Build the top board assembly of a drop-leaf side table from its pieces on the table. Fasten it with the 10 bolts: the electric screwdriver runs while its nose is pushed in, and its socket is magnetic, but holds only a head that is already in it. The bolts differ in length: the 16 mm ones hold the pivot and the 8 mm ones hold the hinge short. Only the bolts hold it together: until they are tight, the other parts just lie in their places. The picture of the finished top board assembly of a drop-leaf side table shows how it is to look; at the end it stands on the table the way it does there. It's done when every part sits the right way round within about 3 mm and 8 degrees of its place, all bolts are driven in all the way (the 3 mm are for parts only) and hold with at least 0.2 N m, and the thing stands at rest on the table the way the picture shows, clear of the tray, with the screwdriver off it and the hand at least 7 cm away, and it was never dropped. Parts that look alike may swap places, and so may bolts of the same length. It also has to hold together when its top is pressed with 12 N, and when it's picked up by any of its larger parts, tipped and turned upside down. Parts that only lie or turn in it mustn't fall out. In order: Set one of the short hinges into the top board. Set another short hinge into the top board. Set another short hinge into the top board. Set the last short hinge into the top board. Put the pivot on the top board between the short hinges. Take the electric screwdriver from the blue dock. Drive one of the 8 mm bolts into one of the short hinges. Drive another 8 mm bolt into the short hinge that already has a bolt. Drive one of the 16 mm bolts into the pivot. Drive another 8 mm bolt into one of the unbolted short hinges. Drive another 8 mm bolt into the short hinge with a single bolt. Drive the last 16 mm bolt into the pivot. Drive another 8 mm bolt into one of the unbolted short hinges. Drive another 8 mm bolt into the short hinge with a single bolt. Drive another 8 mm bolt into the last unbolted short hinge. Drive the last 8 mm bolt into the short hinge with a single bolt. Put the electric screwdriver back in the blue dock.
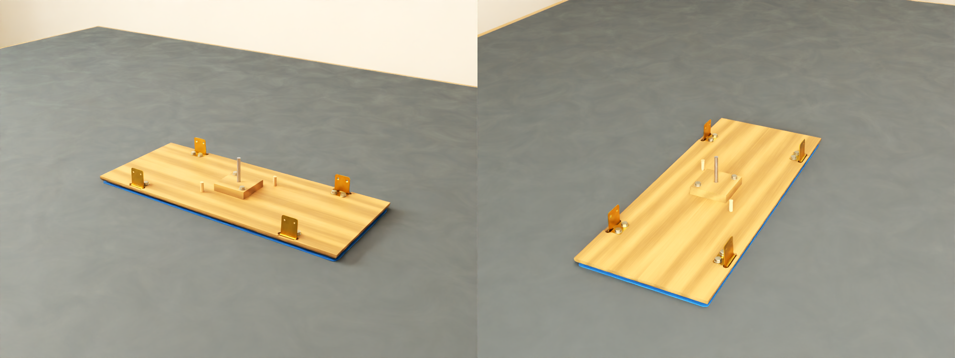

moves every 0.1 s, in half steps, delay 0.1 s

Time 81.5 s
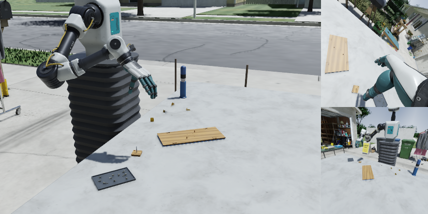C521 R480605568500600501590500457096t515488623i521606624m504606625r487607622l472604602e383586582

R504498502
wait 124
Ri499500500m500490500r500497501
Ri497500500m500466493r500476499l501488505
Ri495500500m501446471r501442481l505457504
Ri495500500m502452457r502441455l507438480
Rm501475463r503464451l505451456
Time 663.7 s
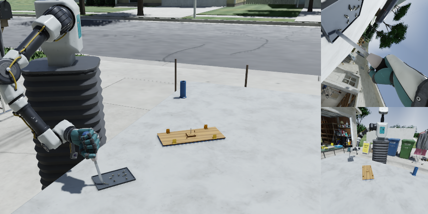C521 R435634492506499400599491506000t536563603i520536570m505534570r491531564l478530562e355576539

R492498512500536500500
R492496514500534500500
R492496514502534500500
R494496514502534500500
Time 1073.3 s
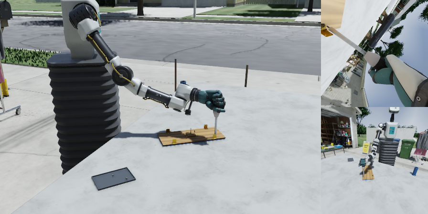C521 R568629581533507406594504534000t535564602i520538567m506535568r491532563l477534557e453600622

hold
R496498500
R496498502
hold
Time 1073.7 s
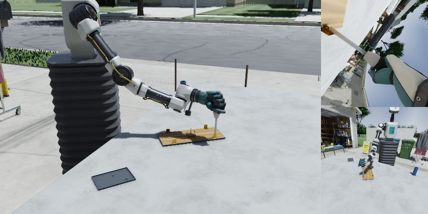C521 R568630580533507406594504534000t535564602i520538567m506535568r491532563l477534557e453599621

R498498502
hold
R498498502
hold
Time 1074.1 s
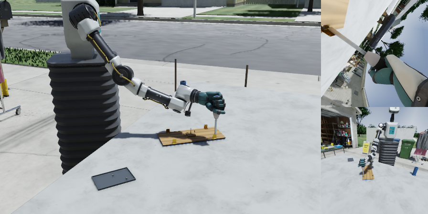C521 R568631580533507406594505534000t535564602i520538567m506535568r491532563l477534557e454599621

R498498506
R498498508
Ri501509492
R496496502
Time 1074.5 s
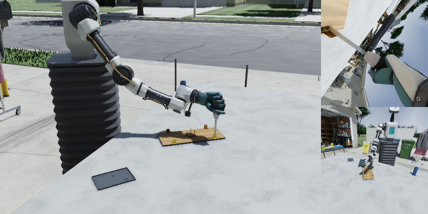C521 R568631580533507406594505534000t535564602i520538567m506535568r491532563l477534557e454599622

R496498496
R496498492r500510487
R496498494
R498498498
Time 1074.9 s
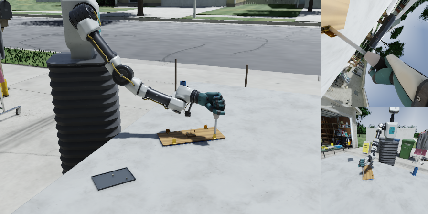C521 R567631579533508406594504534000t535564602i520538567m506535568r491532563l477534557e454599621

R502498504
R504498508
hold
R498496506
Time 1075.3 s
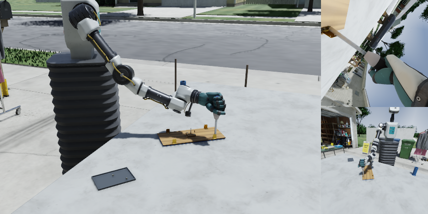C521 R568632580533508406594505534000t535564602i520538567m505535568r491532563l477534557e455598622

R492496504r499510487
R488496502
R490496502
R496496502i501508491
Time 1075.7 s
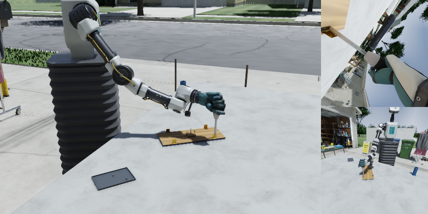C521 R567631580533508406594504534000t535564602i520538567m506536568r491532563l477534557e453599621

R502496500
R506496498
hold
hold
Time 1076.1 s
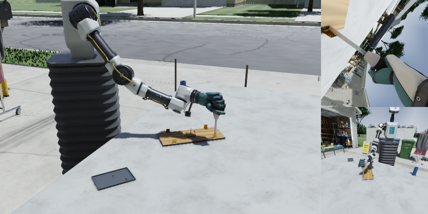C521 R568632579533508406594505534000t535564602i520538567m506535568r491532563l477534557e455598621

R496494504
R494494504
hold
hold
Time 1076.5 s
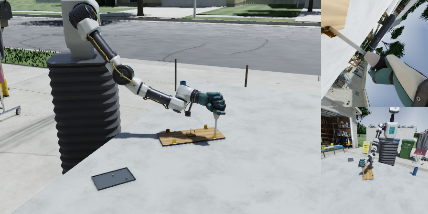C521 R568631579533508406594505534000t535564602i520538567m506535568r491532563l477534557e454599621

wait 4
Ri500509491
hold
hold
R498496502
R496500502
R496502502
R496504502
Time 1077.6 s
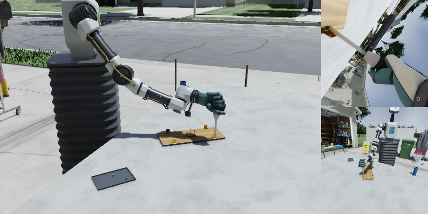C521 R568632580533508406594504534000t535564602i520538567m505535568r491532563l477534557e454599621

R498504502
hold
hold
R496500504
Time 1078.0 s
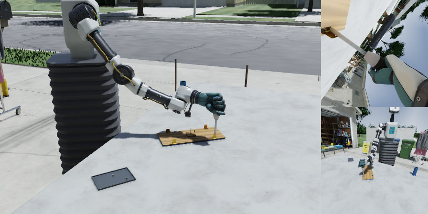C521 R568632579533508406594504534000t535564602i520538567m505535568r491532563l477534557e455598621

R494500504
hold
R494502502i501508491
R496502500
